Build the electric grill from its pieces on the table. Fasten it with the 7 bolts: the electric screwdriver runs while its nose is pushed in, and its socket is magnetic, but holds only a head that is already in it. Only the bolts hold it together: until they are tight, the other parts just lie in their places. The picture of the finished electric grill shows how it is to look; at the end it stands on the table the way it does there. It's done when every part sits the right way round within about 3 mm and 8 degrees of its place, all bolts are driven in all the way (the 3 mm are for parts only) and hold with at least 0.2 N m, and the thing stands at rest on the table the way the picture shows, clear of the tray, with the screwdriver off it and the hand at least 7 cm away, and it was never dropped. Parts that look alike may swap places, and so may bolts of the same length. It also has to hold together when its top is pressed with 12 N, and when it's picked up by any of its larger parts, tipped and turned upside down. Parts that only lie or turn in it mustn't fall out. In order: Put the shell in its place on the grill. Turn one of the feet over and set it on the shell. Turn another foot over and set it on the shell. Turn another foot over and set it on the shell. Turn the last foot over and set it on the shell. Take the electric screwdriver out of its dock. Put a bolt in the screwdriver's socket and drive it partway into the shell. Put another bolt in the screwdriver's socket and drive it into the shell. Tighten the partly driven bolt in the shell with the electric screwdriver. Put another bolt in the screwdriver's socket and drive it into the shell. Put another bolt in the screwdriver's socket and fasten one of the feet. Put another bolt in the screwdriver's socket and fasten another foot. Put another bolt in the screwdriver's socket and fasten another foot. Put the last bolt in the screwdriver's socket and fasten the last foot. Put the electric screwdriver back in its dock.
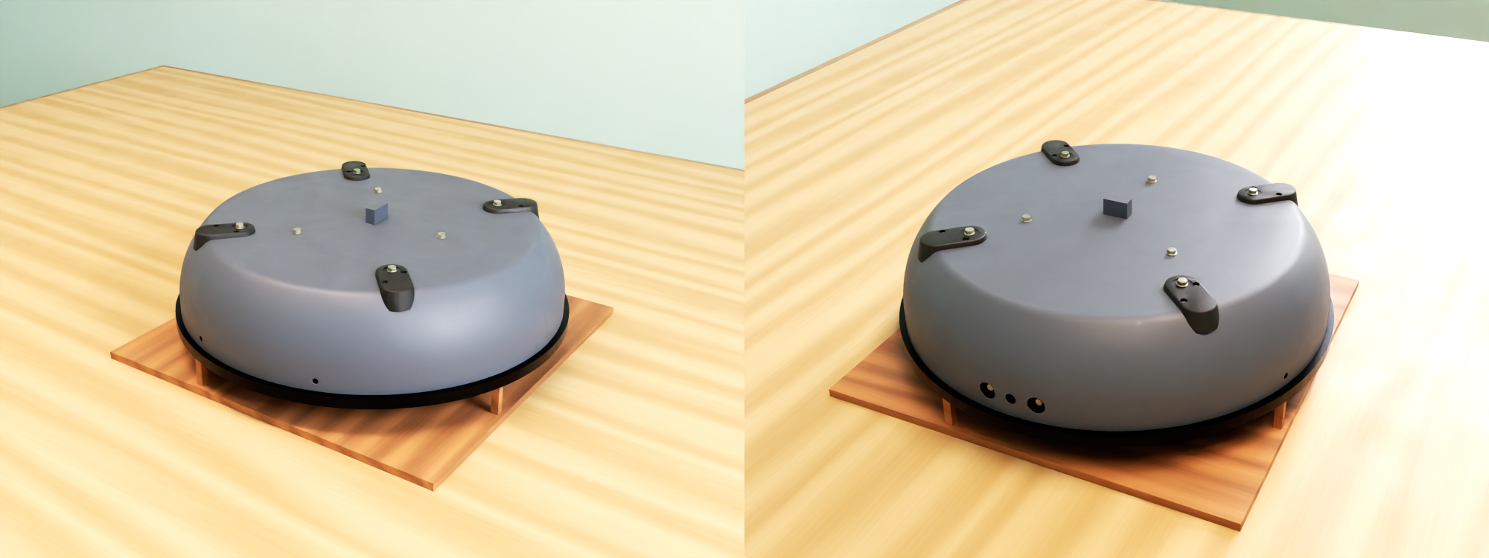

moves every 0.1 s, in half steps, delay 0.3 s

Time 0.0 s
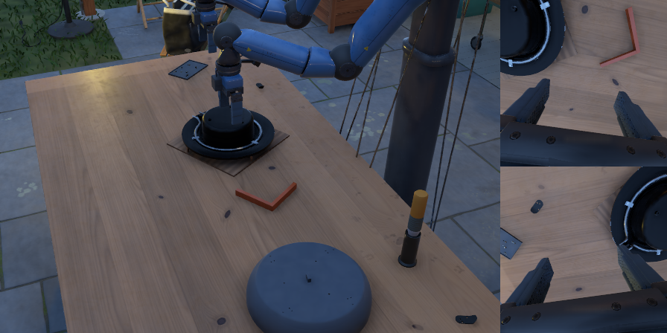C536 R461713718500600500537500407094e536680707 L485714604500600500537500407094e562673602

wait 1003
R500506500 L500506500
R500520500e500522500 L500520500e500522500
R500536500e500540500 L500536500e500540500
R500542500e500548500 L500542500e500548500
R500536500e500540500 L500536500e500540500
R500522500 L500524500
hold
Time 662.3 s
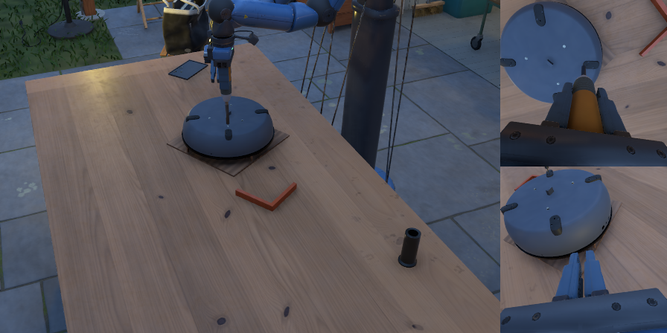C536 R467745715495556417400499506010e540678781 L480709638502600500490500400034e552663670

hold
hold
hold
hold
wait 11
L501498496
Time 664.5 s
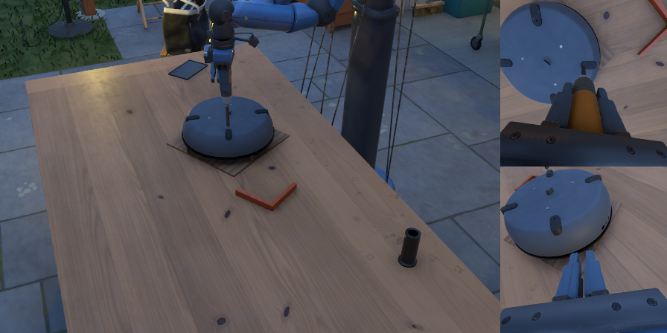C536 R467745715495556417400499506010e540678781 L480710636502600500490500400034e552663669

L501502501
L500502500
hold
hold
L501496501
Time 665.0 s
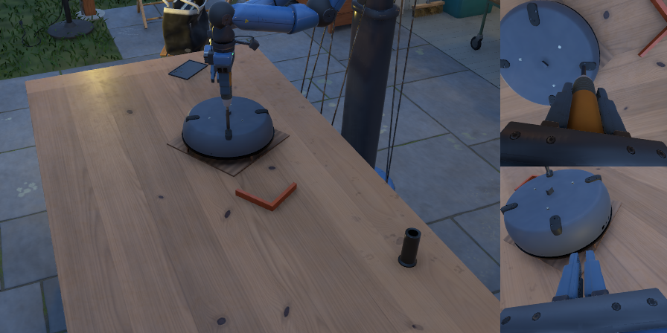C536 R467745715495556417400499506010e540678781 L481712636502600500490500400034e552663669

hold
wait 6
L500498500
L500504500
L501508501
L501508501
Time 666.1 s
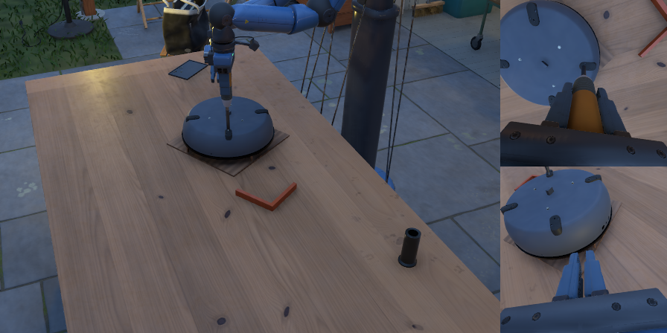C536 R467745715495556417400499506010e540678781 L481712636502600500490500400034e552663669

L503512500
L503514500
L503516500
hold
hold
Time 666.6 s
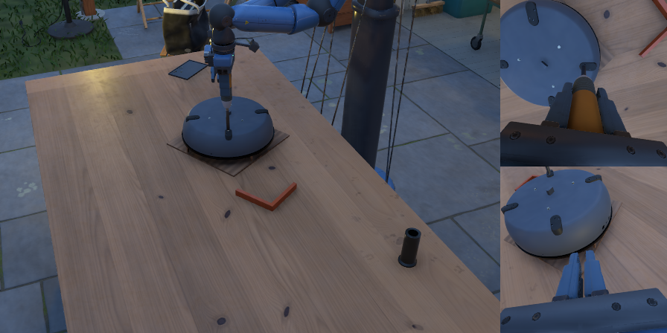C536 R467745715495555417400499506010e540678781 L481714636502600500490500400034e552663669

hold
hold
hold
hold
hold
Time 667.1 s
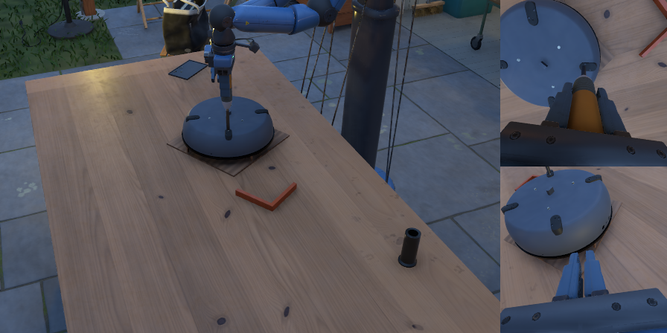C536 R467745715495555417400499506010e539678781 L481714636502600500490500400034e552663669

hold
hold
hold
hold
hold
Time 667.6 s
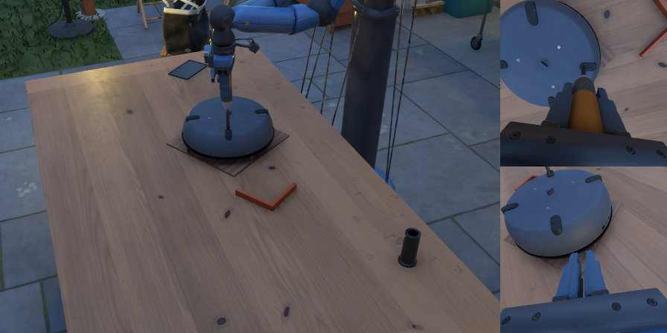C536 R467745715495555417400499506010e539678781 L481714636502600500490500400034e552663669

hold
hold
hold
hold
hold
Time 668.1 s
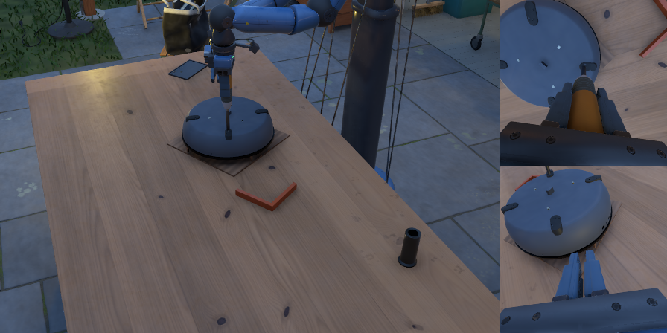C536 R467745715495556417400499506010e540678781 L481714636502600500490500400034e552663669

hold
hold
hold
hold
hold
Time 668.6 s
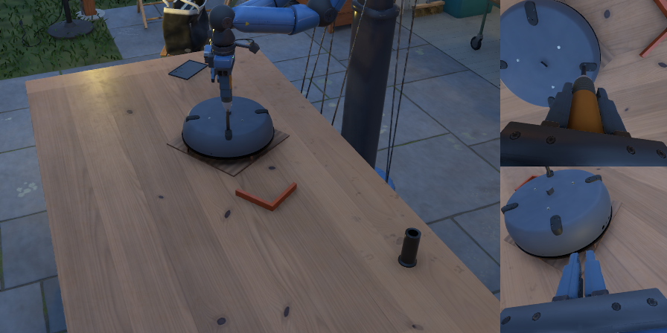C536 R467745715495556417400499506010e540678781 L481714636502600500490500400034e552663669

hold
hold
hold
hold
hold
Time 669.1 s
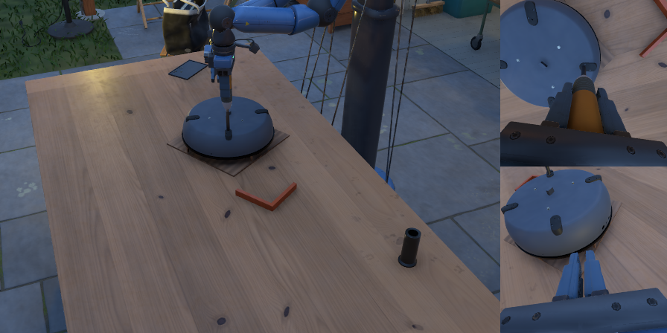C536 R467745715495556417400499506010e540678781 L481714636502600500490500400034e552663669

hold
hold
hold
hold
hold
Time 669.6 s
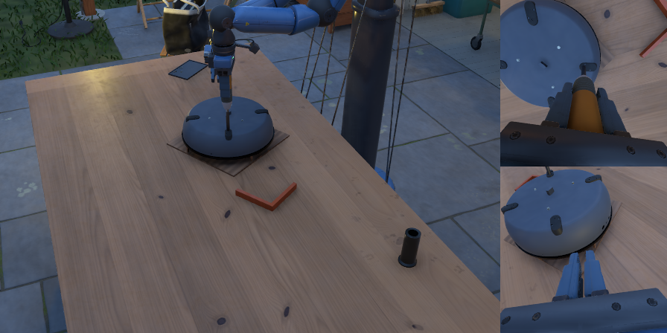C536 R467745715495556417400499506010e540678781 L481715636502600500490500400034e552663669

hold
hold
hold
hold
hold
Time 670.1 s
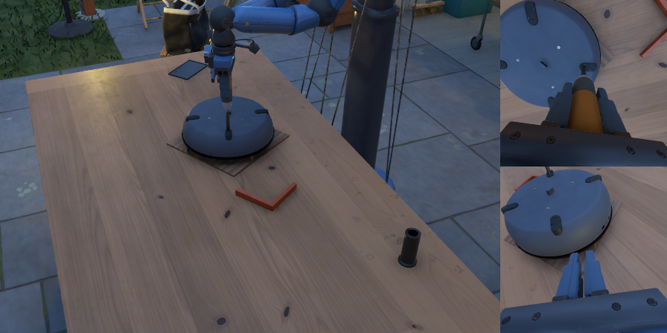C536 R467745715495556417400499506010e540678781 L481715636502600500490500400034e552664669

hold
L501508501500500500500
hold
hold
hold
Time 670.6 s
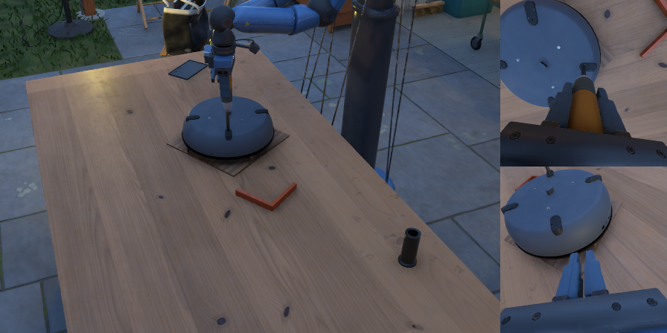C536 R467745715495556417400499506010e540678781 L481715636502600500490500400034e552664669

hold
hold
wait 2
L501500501
L501490501
L501484504
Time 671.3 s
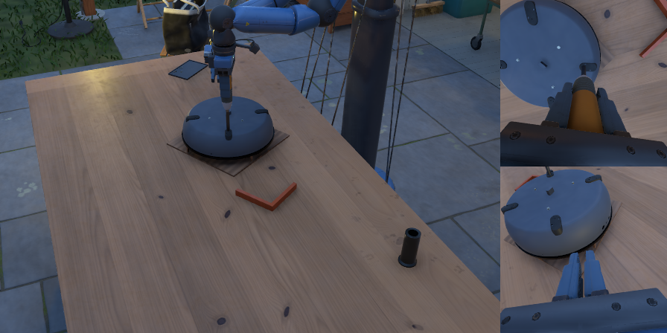C536 R467745715495556417400499506010e540678781 L481715636501600500491500400034e552664669

L500476508
L500474517
L500478520
L500488514
hold
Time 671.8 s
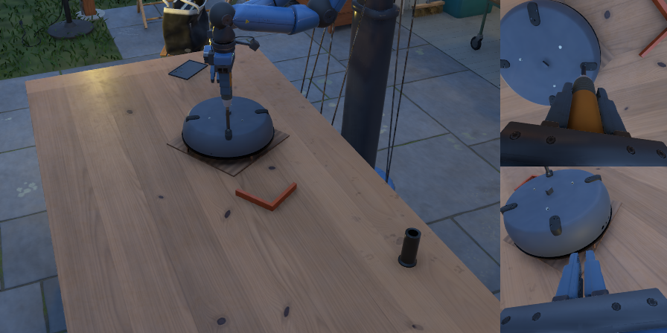C536 R467745715495556417400499506010e540678781 L480711637502600500490500400034e552664670

L500498500
hold
hold
hold
hold
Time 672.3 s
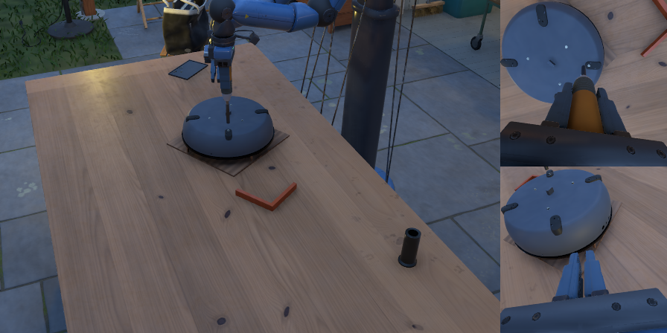C536 R467745715495556417400499506010e540678781 L480709640502600500491500400034e552664670

hold
hold
hold
hold
hold
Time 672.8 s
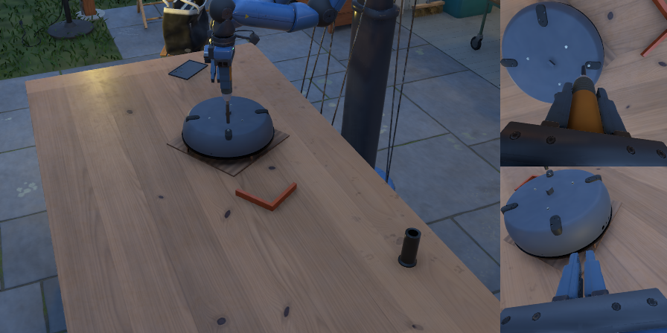C536 R467745715495556417400499506010e540678781 L480709640502600500491500400034e552664670

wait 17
R493502513506498506500
R485506530513494518500
R474514553523490531500
R462520574533486540500
R453522589539480546500
R449524596543476547500
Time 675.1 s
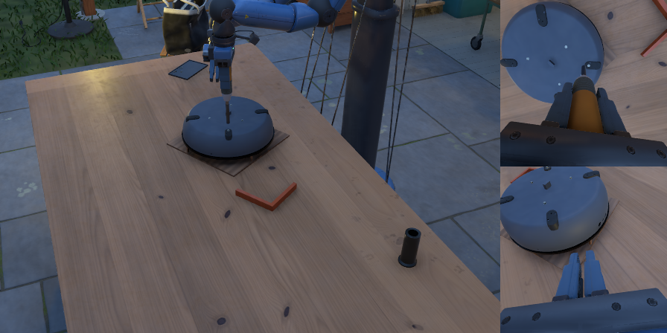C536 R465746718493559420400493504010e540678781 L480709640502600500491500400034e552664670

R448524597548474549500
R447522596550470546500
R448522597552468542500
R447520599553466537500
R449520601554464533500
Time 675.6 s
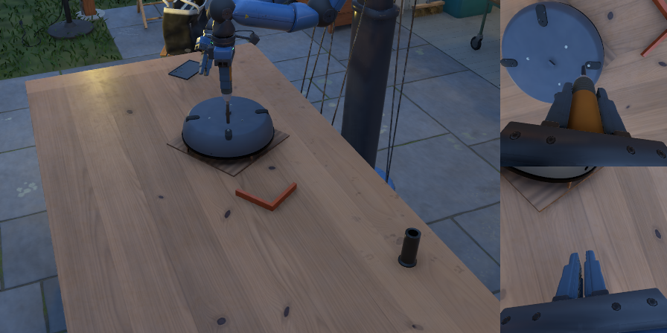C536 R451753745475580446417453470010e540678781 L480709640502600500491500400034e552664670

R451520600556464529500
R452520601557462527500
R452518601558460523500
R455516596555462517500
R456512588551464513500
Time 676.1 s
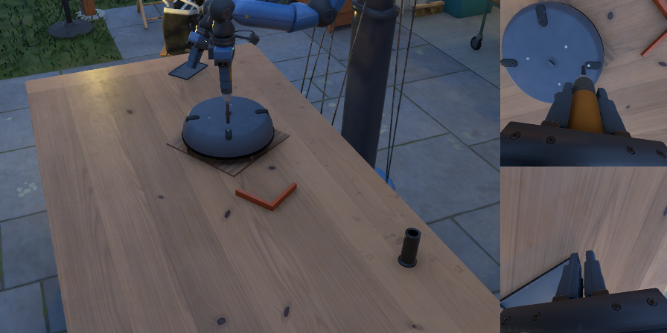C536 R437759772460589478451459423010e534678781 L480709640502600500491500400034e552664670

R466510570543472511500
R477506547531480505500
R488502524517490503500
hold
R501500501
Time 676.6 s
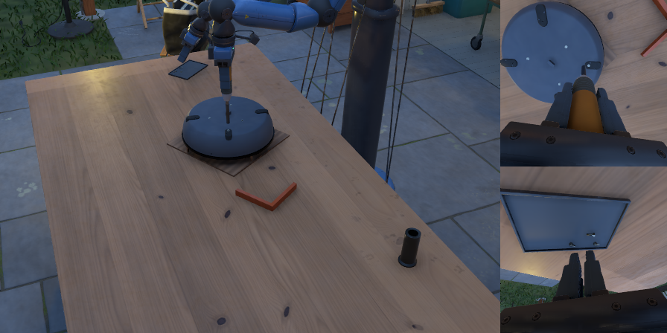C536 R426763794451587504484495401010e526677783 L480709640502600500491500400034e552664670

hold
hold
hold
hold
hold
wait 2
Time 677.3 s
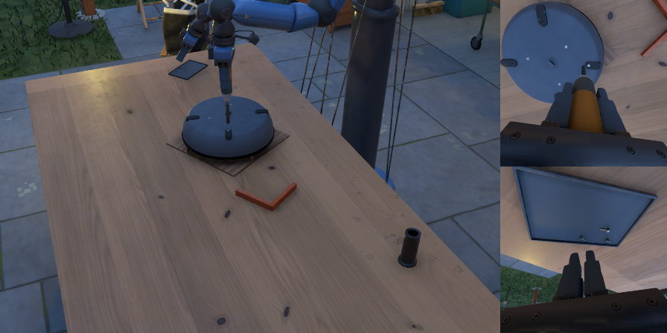C536 R425763796450586507487500401010e525677783 L480709640502600500491500400034e552664670

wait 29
R500504500
R501514499
R501522499
R500522500
R500520500
R501516501
R501512501
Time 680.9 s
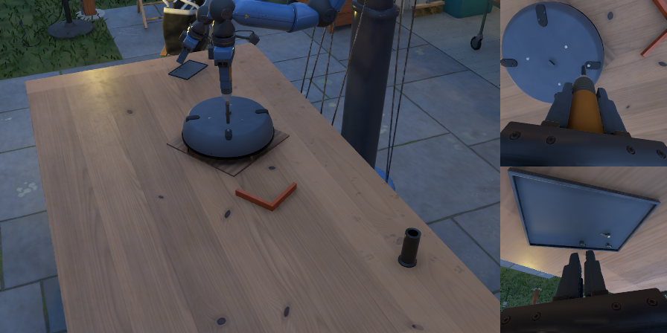C536 R425767796450586507487500401010e523676783 L481709640502600500491500400034e552664670

R500510500
R500506500
R500502500
hold
hold
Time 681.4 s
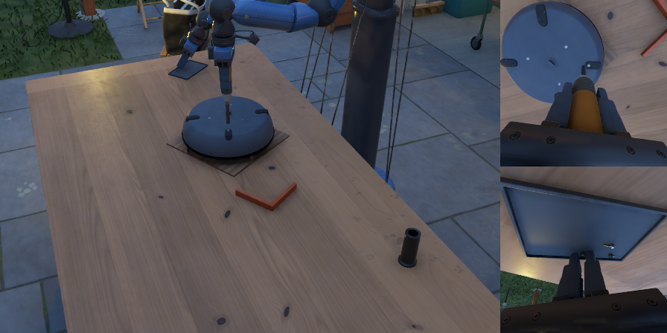C536 R425771796450586507487500401010e520676783 L480709640502600500491500400034e552664670

R501500501500500500497
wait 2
R500500500500500500507
hold
R500500500500500500497
hold
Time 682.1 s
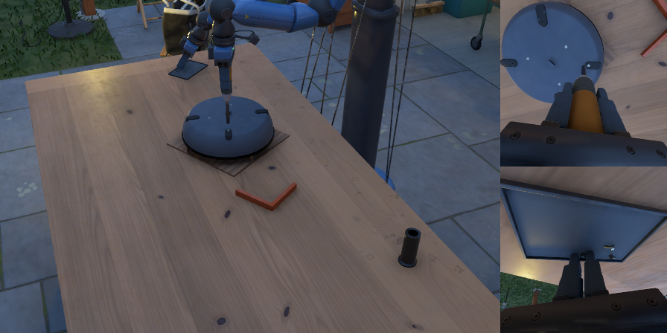C536 R425771796450586507487500401007e520676783 L480709640502600500491500400034e552664670

hold
R503500500500500500507
hold
R500500500
hold
R500500500500500500507
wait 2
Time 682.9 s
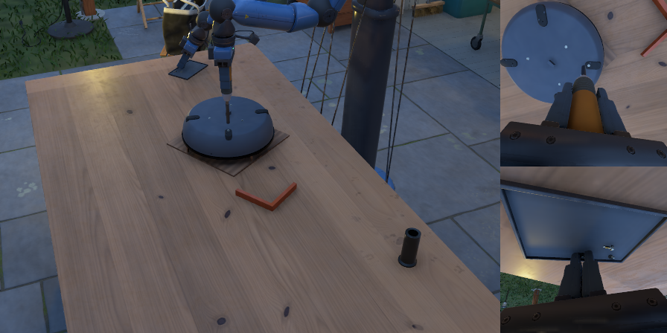C536 R425771796450586507487500401006e520675783 L481709640502600500491500400034e552664670

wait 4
R501498501
R501490501
R503484500
R508486491
R513492487
R511502491
R506508494
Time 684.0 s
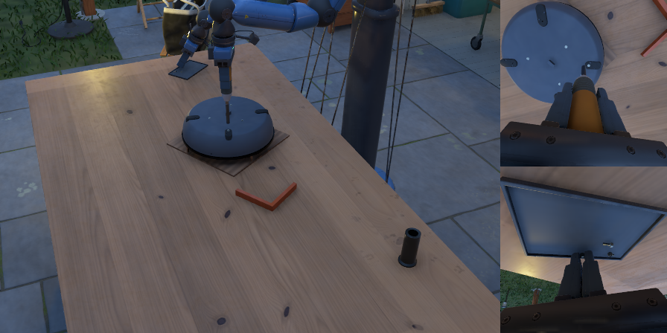C536 R426769796450586507487500401006e523676783 L480709640502600500491500400034e552664670

R501510499
R500510500
hold
hold
hold
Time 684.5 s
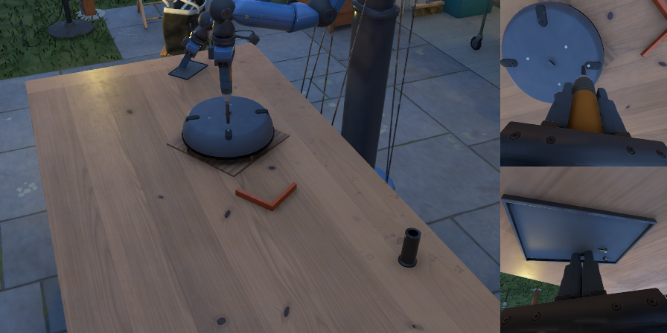C536 R428770794450586507487500401006e523676783 L480709640502600500491500400034e552664670

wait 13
R501498501500500500514
R500498500500500500506
R500500500
hold
hold
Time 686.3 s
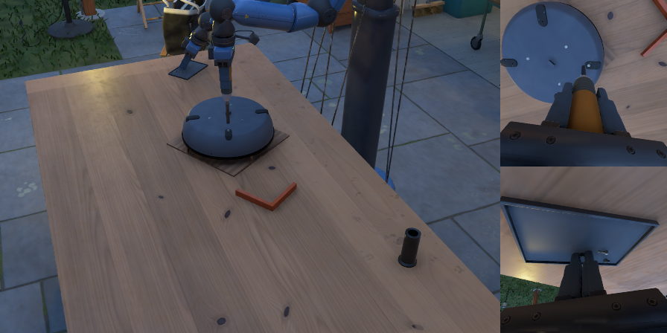C536 R428771794450586507487500401006e523676783 L480709640502600500491500400034e552664670

hold
hold
R501490501
R500476503500500500503
R500472500500492497500
R497474497500482492497
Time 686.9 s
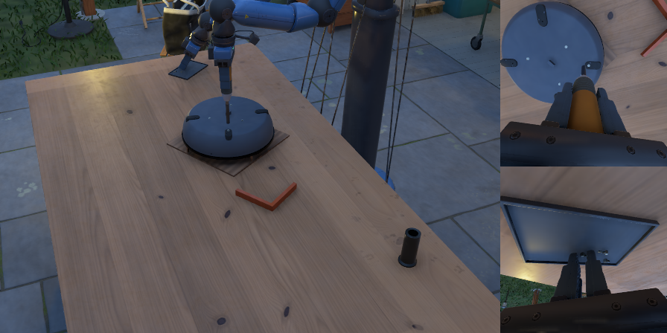C536 R428770794450586507487500401012e524676783 L480709640502600500491500400034e552664670

R494482494501468484500
R490490493501454479500
R490494496501458482500
R494496497500470486500
R499498499500482492500
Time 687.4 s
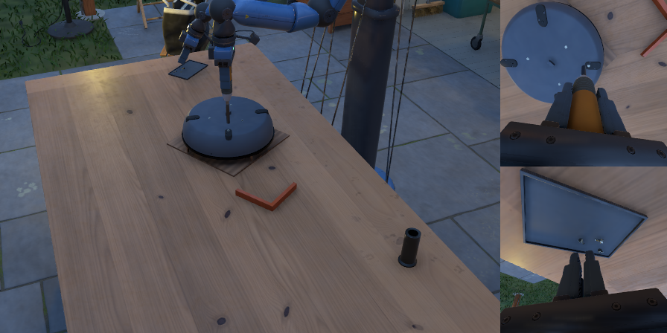C536 R426764793459591497510501401009e521676784 L481709640501600500491500400034e552664670

hold
hold
hold
R500500500
hold
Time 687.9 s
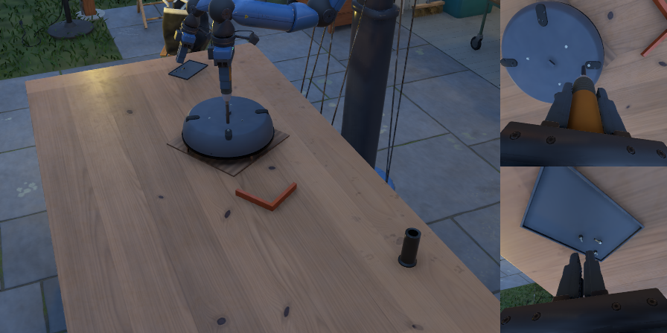C536 R425764792466594491526500403009e516674785 L480709640502600500491500400034e552664670

hold
hold
hold
hold
hold
hold
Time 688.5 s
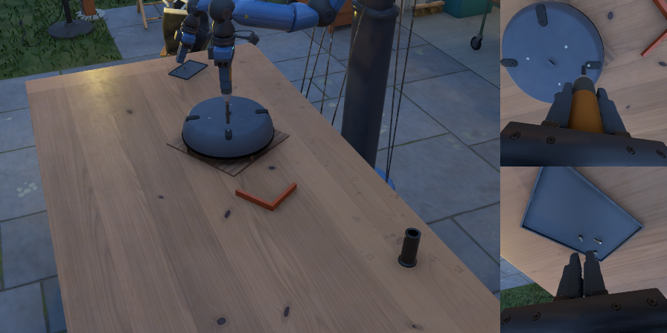C536 R425764792466594491525500403009e516674785 L481709640502600500491500400034e552664670

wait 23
R500502500
R500514500500498500500
R500522500500496500500
R500524500500496500500
R500520500
R501514501
